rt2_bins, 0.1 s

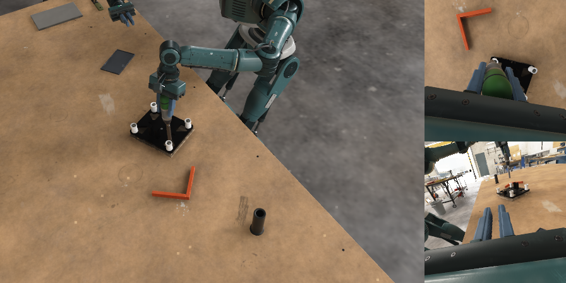R 441 -311 161, 9 100 1, 100 -9 0, 13. L 606 312 255, 24 11 -96, 43 -90 0, 33. Base. Camera 987 1167 1256, -34 -52 -78, -83 55 0

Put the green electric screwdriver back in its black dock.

0 128 128 128 128 128 128 226 128 128 128 128 128 128 254 128 138 128
